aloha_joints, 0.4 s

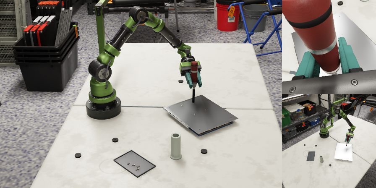R joints -36 38 -8 100 -87 91 -71, 439 32 135, 26 -86 -44, -96 -29 1, 34. Camera 422 -1718 1019, -12 87 -47, 99 11 -4
[-0.628, 0.671, -0.140, 1.740, -1.512, 1.584, -1.235, 0.37]

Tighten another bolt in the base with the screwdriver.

[-0.628, 0.667, -0.141, 1.745, -1.514, 1.581, -1.229, 0.00]
